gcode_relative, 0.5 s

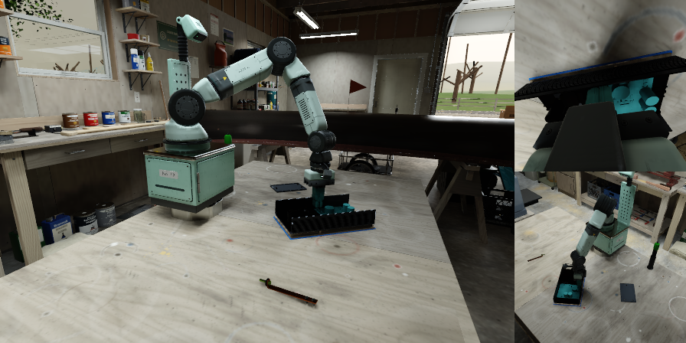R 420 147 49, 0 0 -100, 78 63 0, 4. Camera 613 -800 418, -40 88 -26, 91 42 1

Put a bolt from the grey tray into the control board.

G91 G1 X0.3 Y-1.0 Z-3.1 A0.0 B0.0 C0.0 S0.0
